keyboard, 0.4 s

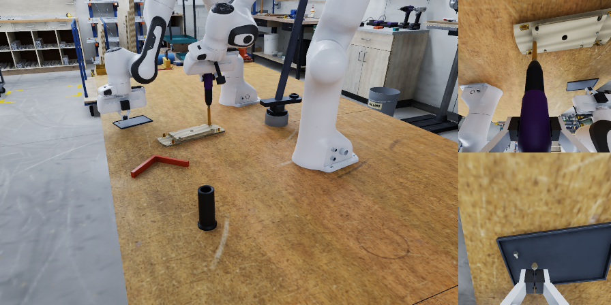R -454 476 1340, 0 100 1, 85 0 53, 2. L -81 285 1243, -22 88 43, -89 0 -45, 34. Camera 509, 0 44 90, 100 0 0

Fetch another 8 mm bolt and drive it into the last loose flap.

R> x2 L> a2 x34
